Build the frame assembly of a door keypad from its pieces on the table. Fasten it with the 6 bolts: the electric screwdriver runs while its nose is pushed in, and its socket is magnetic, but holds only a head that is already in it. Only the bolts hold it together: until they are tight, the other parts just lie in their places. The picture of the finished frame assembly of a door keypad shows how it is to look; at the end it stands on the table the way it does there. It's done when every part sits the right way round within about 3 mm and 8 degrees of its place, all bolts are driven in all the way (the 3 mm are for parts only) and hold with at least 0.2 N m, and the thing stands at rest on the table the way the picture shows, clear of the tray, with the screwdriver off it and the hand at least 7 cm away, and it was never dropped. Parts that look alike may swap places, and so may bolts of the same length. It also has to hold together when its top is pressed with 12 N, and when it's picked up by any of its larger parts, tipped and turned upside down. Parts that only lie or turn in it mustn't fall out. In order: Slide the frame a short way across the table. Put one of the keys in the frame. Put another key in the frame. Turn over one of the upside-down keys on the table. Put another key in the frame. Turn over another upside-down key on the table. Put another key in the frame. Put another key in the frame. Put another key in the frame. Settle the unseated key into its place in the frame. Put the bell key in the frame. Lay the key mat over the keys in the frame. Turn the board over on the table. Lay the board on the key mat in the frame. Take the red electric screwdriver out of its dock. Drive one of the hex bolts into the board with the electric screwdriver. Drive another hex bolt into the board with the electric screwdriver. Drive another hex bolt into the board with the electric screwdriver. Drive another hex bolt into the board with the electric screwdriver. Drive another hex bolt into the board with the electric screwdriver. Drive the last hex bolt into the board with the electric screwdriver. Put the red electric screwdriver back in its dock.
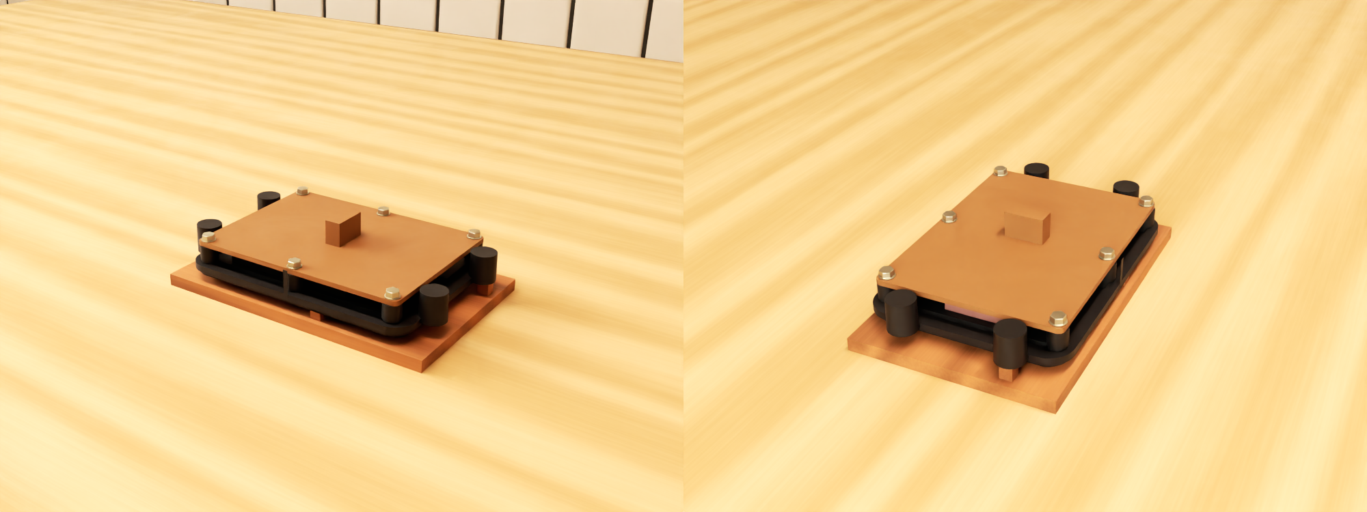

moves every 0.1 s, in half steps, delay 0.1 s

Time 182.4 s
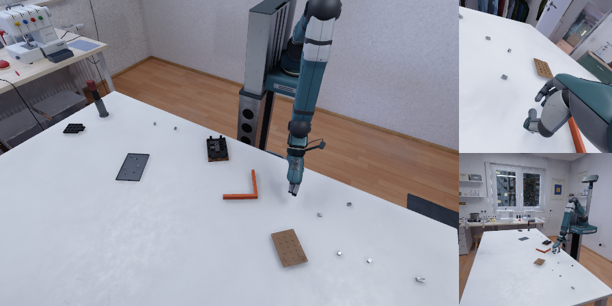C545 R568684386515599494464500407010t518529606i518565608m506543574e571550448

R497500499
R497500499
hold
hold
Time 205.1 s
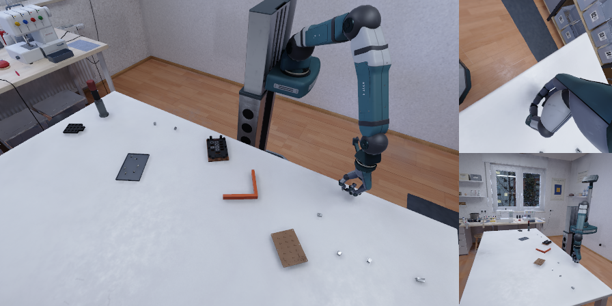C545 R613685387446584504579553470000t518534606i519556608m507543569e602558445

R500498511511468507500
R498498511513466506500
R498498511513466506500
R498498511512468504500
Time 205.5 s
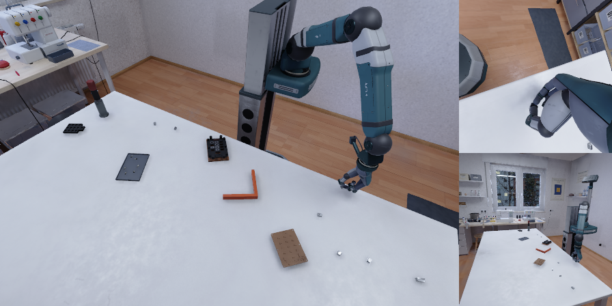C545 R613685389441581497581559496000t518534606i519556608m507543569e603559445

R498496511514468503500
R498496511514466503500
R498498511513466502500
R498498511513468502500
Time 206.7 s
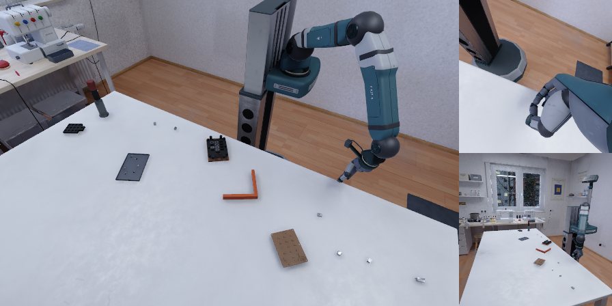C545 R611683396450584479554550568000t518534606i519556608m507543569e605562444

R498498513518470496500
R497498514517470494500
R496496512516470492500
R498496511516470492500
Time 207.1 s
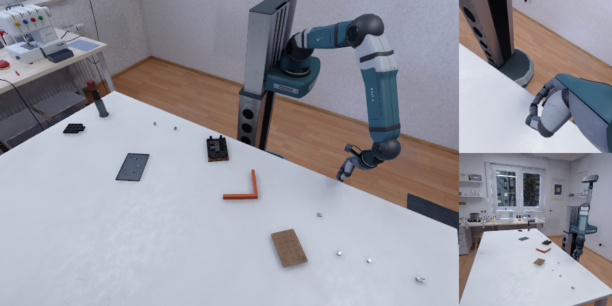C545 R611683399458588478538539584000t518534606i519556608m507543569e606563443

R498496511518470491500
R498496511518470491500
R496496512518472491500
R496498512517472489500
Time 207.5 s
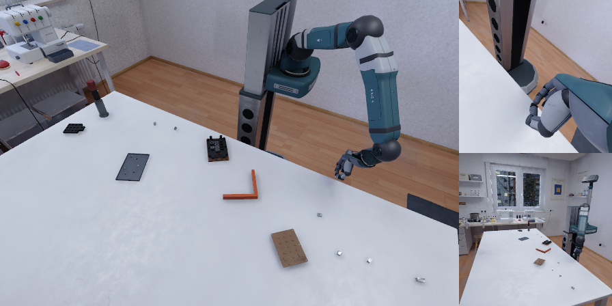C545 R611682402469593481519525595000t518534606i519556608m507543569e605564443

R498498511519472489500
R498496511519472489500
R498496511517476488500
R498496511516480490500
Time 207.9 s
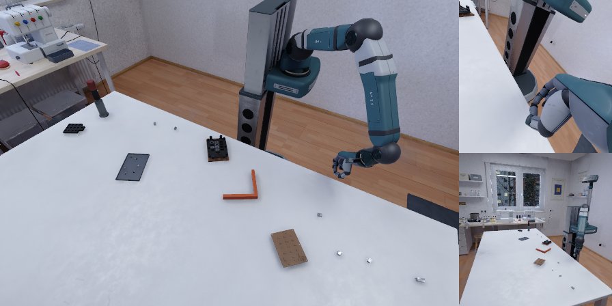C545 R610681404480597490499510599000t518534606i519556608m507543569e605566442

R497498510514482491500
R498500507512484491500
R499500504508490493500
hold
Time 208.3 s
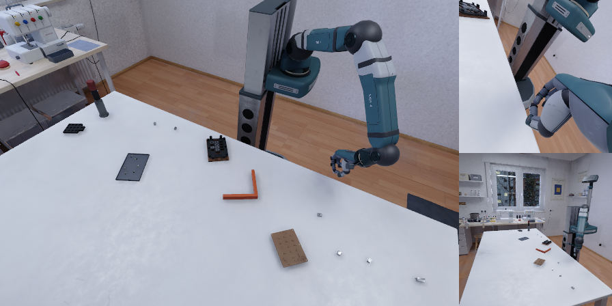C545 R610681407489599498485501599000t518534606i519556608m507543569e605567441

R500498500500500500500
hold
hold
hold
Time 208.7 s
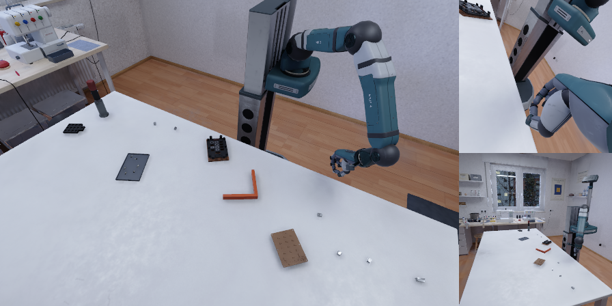C545 R610681407490599499484500599000t518534606i519556608m507543569e605567441

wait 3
B498500500
B492500499
R498500501 B483500498
R494500502 B474500498
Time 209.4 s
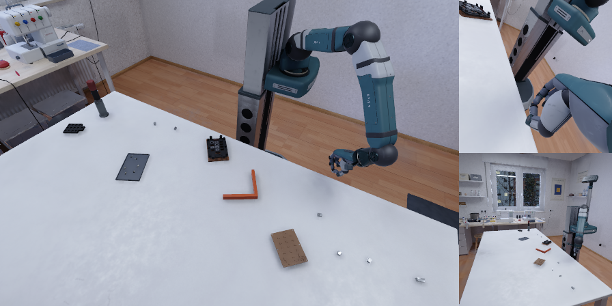C545 R608681408489599499484500599000t518534606i519556608m507543569e603567442

R494498500 B466500497
R496498499 B458500496
R496500500 B451500495
R496500500 B445500495
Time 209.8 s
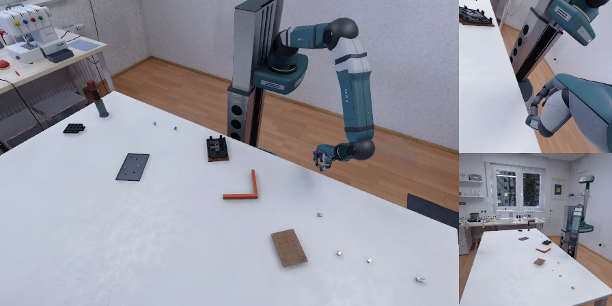C545 R592681415490599499485500599000t518534606i519556608m507543569e590567448

R496500500500502500500 B440500494
R496498500 B436501493
B433501493
B431500495
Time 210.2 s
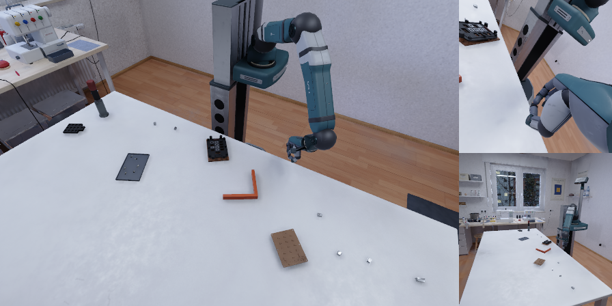C545 R565681427490599499488499599000t518534606i519556608m507543569e565567459

R503500501 B431500495
R502500499 B432501493
R497500499 B433501493
R498500501 B436500495
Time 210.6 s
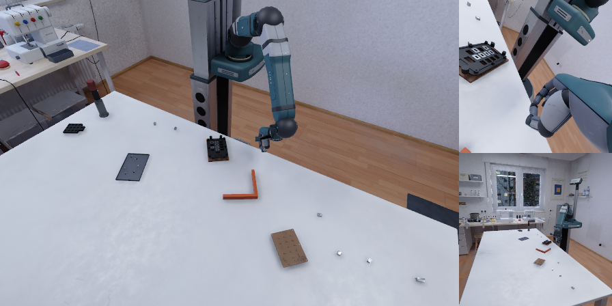C545 R537681441490599499490500599000t518534606i519556608m507543569e537567474

R503500503 B441500496
B446500494
B452500495
B459500496
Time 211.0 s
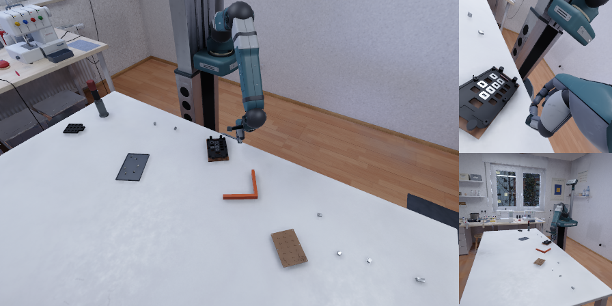C545 R514681454490599499491500600000t518534606i519556608m507543569e513567487

R504500500 B467500496
R506500499500498500500 B475500497
B484500499
R504500500 B492500500
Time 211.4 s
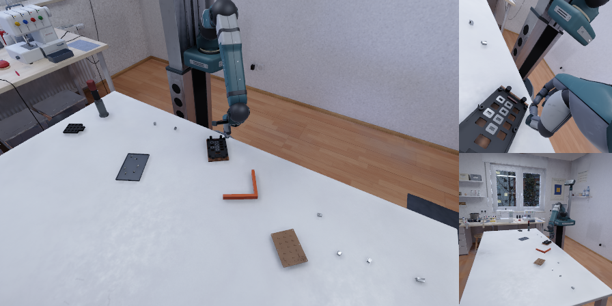C545 R502681461490599499491500600000t518534606i519556608m507543569e500567495

R506502499
R504502500
hold
hold
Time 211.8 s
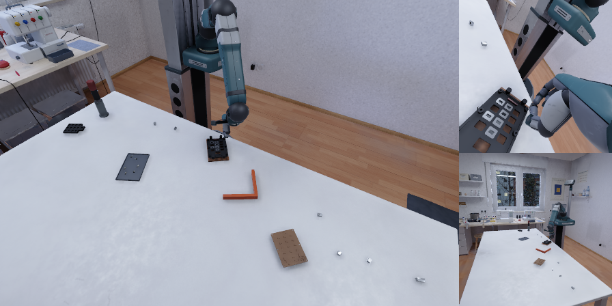C545 R501681462490599499491500600000t518534606i519556608m507543569e499567496

hold
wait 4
Rt501502499
hold
hold
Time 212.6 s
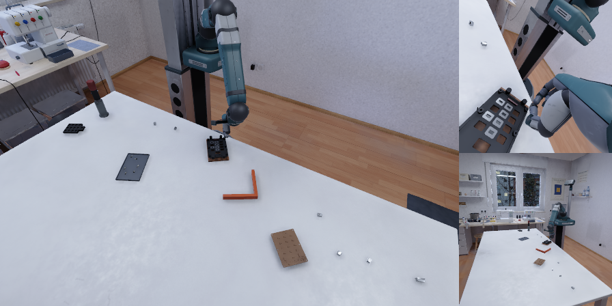C545 R501681462490599499491500600000t518534606i519556608m507543569e499567496

hold
Rt500502499
hold
hold
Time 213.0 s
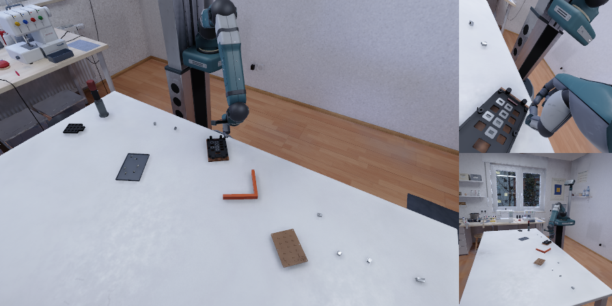C545 R501681462490599499491500600000t518534606i519556608m507543569e499567496

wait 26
Ri500498500
hold
hold
hold
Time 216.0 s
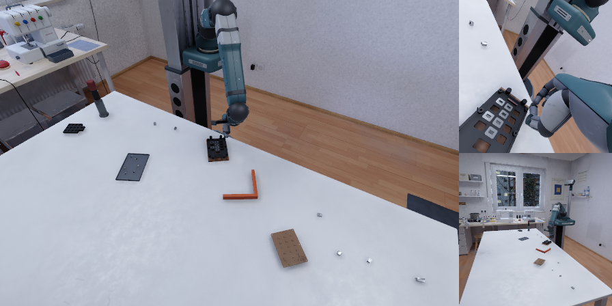C545 R501681462490599499491500600000t518534606i518556608m507543569e499567496

hold
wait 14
Ri501497498
hold
hold
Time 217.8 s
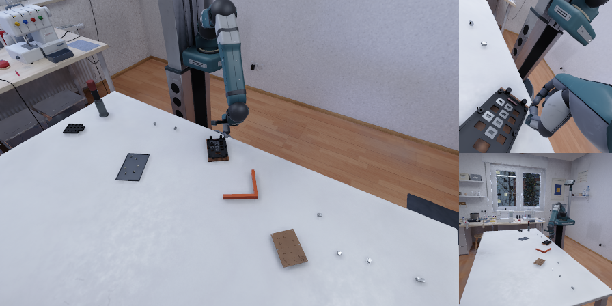C545 R501681462490599499491500600000t518534606i519556609m507543569e499567496

hold
Ri500498499
hold
hold
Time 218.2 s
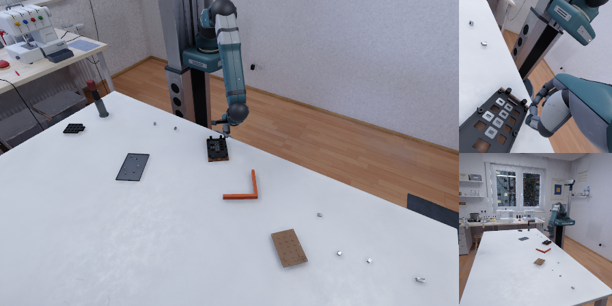C545 R501681462490599499491500600000t518534606i519556608m507543569e499567496

hold
hold
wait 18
R495502485500502500500
R490506463500506500500
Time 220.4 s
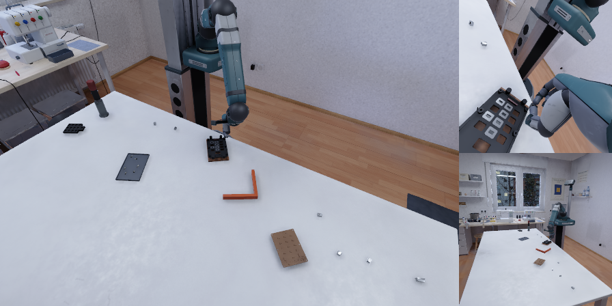C545 R501681461490599499491500600000t518534606i519556608m507543569e499567496

R487512451500506500500
R487516451500506500500
R491522465498506501500
R497528484
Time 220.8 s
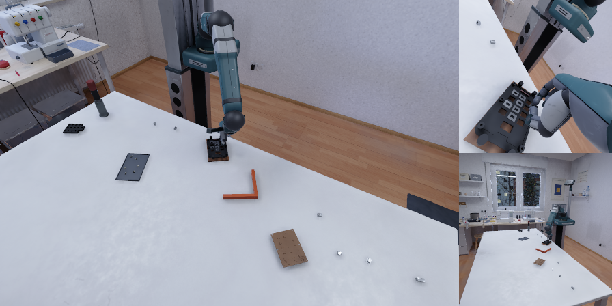C545 R498684451489599500496499600000t518534606i519556608m507543569e496576492

R500520496
R502508499500500500500
hold
hold
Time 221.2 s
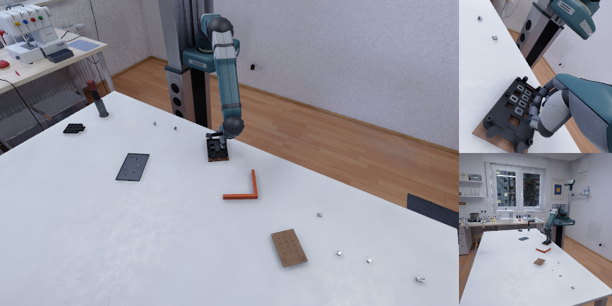C545 R498687450489599500496500600000t518534606i519556608m507543569e496580490

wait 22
R500502500
R499504503
R499506503
R500506500
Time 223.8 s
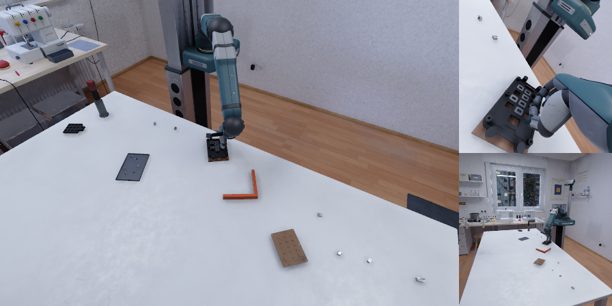C545 R498688450489599500496500600000t518534606i519556608m507543569e496580490

R499506498
hold
R500504500
hold
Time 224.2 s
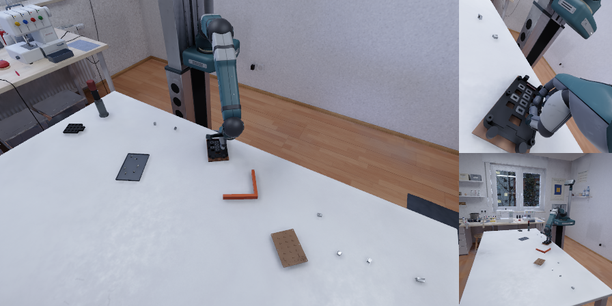C545 R498689450489599500496500600000t518534606i519556608m507543569e496581490

hold
R502500499
hold
R501500502
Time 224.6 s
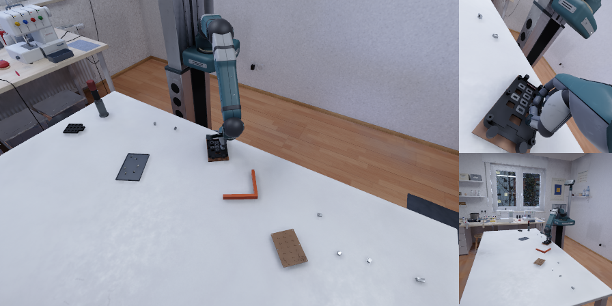C545 R498689450489599500496500600000t518534606i519556608m507543569e496582490

hold
R499500503
R498502501
hold
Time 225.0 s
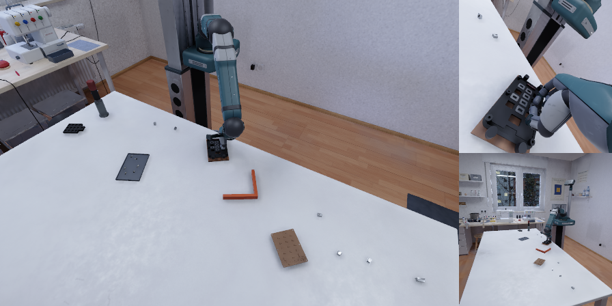C545 R498689451489599500496500600000t518534606i519556608m507543569e496581490

hold
R499502498t500502499
hold
R499500498
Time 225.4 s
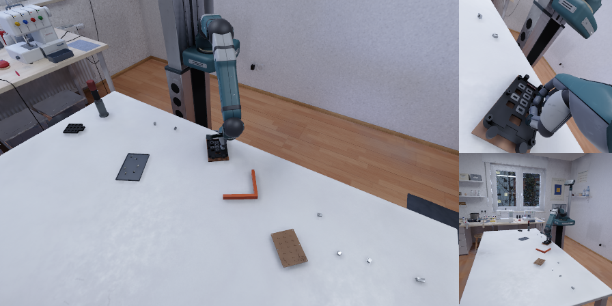C545 R498690450489599500496500600000t518534606i519556608m507543569e496582490

hold
hold
R503500501
hold
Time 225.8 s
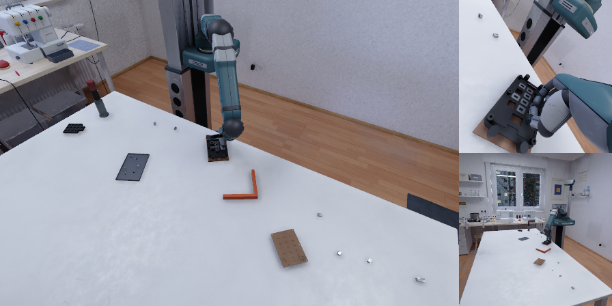C545 R498690450489599500496500600000t518534606i519556608m507543569e496582490

R500500500
R498502501
hold
hold
